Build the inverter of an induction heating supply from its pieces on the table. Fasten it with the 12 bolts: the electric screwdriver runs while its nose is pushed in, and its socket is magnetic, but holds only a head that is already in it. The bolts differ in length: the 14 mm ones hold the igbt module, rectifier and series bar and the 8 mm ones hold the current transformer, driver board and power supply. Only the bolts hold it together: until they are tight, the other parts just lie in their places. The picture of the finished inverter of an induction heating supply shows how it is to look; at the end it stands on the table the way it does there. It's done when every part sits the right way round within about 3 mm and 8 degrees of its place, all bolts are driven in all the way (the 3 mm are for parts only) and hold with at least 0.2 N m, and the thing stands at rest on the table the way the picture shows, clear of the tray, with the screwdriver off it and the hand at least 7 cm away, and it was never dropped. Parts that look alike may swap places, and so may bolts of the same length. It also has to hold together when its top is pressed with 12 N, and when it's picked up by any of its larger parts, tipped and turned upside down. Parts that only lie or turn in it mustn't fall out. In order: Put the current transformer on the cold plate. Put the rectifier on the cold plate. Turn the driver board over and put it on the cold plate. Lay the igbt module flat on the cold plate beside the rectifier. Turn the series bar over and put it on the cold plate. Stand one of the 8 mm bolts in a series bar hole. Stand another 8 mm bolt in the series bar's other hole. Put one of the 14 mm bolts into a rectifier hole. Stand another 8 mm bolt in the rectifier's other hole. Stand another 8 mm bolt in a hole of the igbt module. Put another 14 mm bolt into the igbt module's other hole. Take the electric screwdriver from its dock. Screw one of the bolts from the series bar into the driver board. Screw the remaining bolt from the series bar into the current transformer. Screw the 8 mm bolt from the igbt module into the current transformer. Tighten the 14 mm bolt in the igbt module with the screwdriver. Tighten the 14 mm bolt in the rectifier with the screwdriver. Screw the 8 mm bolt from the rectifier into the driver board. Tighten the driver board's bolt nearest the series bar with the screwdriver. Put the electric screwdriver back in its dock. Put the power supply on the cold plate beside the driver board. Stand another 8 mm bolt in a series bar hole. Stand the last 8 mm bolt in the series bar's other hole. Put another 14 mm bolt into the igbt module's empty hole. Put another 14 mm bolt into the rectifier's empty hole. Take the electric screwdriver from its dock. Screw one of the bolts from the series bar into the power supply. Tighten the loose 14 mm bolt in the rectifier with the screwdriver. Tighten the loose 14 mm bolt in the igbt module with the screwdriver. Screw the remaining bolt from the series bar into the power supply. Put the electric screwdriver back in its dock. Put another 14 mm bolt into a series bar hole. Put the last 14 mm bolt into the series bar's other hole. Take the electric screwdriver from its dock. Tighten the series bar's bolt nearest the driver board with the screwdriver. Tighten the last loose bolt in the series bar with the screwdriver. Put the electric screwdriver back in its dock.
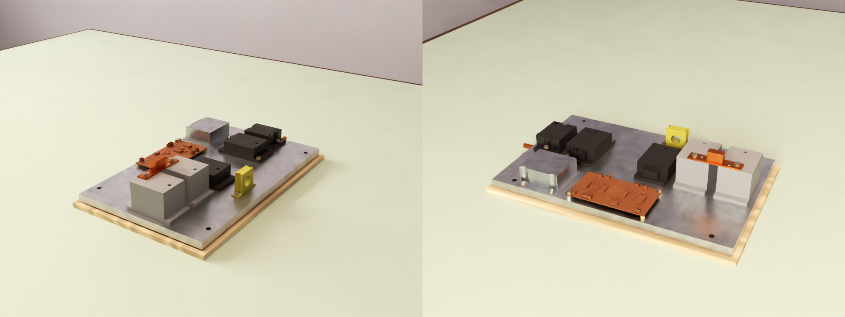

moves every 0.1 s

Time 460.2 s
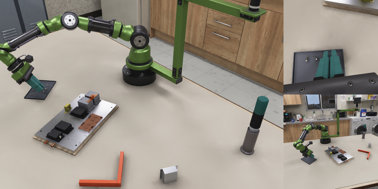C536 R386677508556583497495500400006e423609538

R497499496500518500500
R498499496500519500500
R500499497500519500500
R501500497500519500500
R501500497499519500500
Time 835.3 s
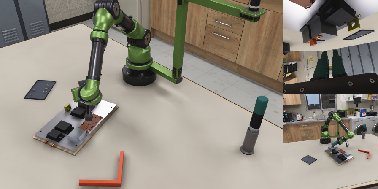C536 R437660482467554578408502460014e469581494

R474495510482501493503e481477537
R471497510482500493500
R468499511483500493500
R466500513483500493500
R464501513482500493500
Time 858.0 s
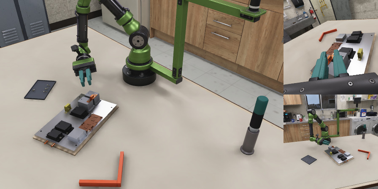C536 R440659493518521404403518486017e448571551

R480499506513511494500
R479499507513511494500
R478500507513511494500
R478501508513511494500
R477501508513511494500
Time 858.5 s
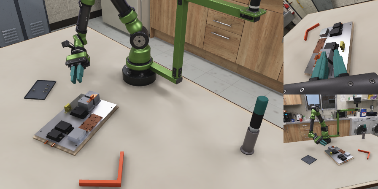C536 R429659497502543410405529512017e459563546

R476502508513511494500
R476502508513511494504
R476502508514512494500
R476503509514512494500
R476504509513511494500
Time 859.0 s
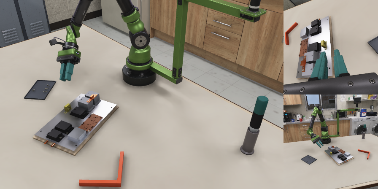C536 R416660501491564424414533539021e467560542

R475504508513511494500
R476505508513511494500
R476505508513512494500
R477506509513512494500
R478507508513511494503
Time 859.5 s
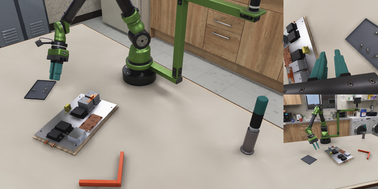C536 R403663506485582444428530563021e466560538

R478508507513511494500
R479508507513512494500
R481509507514512494500
R482510506514511494496
R483510505513511494500
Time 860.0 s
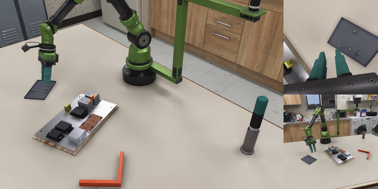C536 R392667509486594470446518582024e461565528

R484512505513512494500
R485516506513512495506
R486519505512510495500
R489522504510508496500
R493523502507506497500
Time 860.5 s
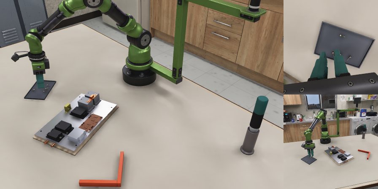C536 R384676512492600494464503593020e453576515

R497519501504504498500
R499513500
R500506500
R500502500
hold
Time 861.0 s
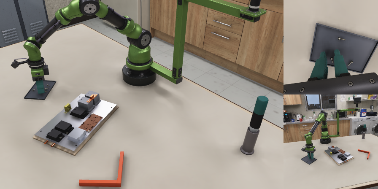C536 R383682512494600498467500594020e450580512

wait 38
R500500500500500500492
hold
hold
hold
hold
R500503500
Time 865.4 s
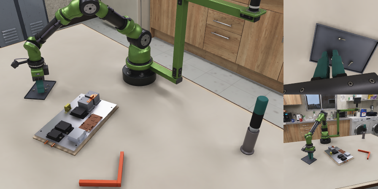C536 R383682512494600498467500594012e450580512

R500506500
R500506501
hold
R500500500
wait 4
R500500500500499500488
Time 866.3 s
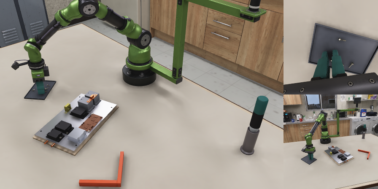C536 R383684512494600498467500594012e450581511

hold
R500500500500500500500
hold
hold
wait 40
R501493499499499500500
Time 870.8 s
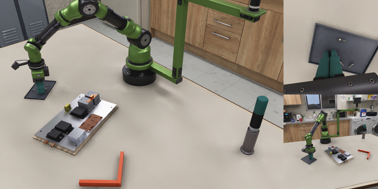C536 R384684512494600497467500594006e449581511

R501483498497497500500
R503479495494493501500
R505480492491490501500
R506484490489487501500
R507487489488486500500
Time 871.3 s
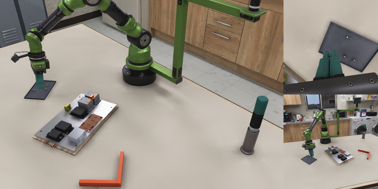C536 R386674509494598482451513586006e453574519

R507490488487486500500
R507491488487486501500
R508492487487486501500
R509493486488486501500
R509494485488486501500
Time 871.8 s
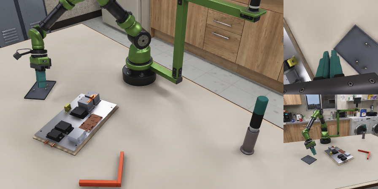C536 R390670502501591459430530565006e452571528

R510494485487485501500
R510495484487485501500
R510495483487486501500
R511495483487486500500
R511495483487486500500
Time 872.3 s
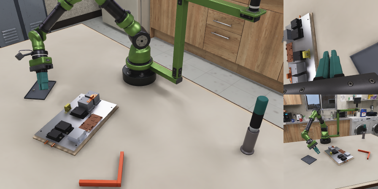C536 R396667493514579440416541536006e448572534

R511497482488486501500
R511497481488486501500
R512497481487486501500
R512498482487486501500
R512498482487486501500
